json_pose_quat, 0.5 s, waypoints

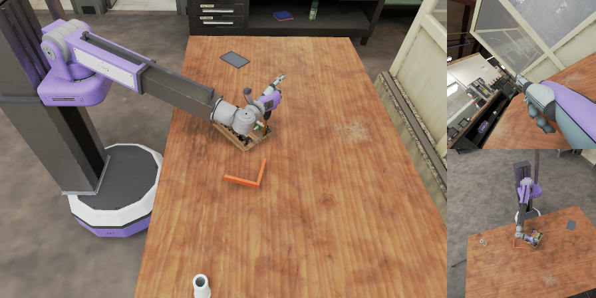R 803 -102 982, -7 99 -9, 100 7 2, 0, tips 65 95 80, 22 31 63, 6 27 63, -11 29 68, -27 37 73. Base. Camera 653 -1021 1655, -1 66 -75, 100 2 0
{"arm": {"position": [0.803, -0.102, 0.982], "rotation": [0.488, -0.497, -0.546, -0.465], "gripper": 0.000, "thumb": [0.065, 0.095, 0.080], "index": [0.022, 0.031, 0.063], "middle": [0.006, 0.027, 0.063], "ring": [-0.011, 0.029, 0.068], "little": [-0.027, 0.037, 0.073]}, "base": [0.000, 0.000, 0.000]}

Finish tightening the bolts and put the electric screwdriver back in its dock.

{"arm": {"position": [0.803, -0.102, 0.992], "rotation": [0.486, -0.500, -0.548, -0.462], "thumb": [0.064, 0.096, 0.079], "index": [0.022, 0.032, 0.060], "middle": [0.005, 0.030, 0.055], "ring": [-0.012, 0.030, 0.062], "little": [-0.028, 0.037, 0.070]}}
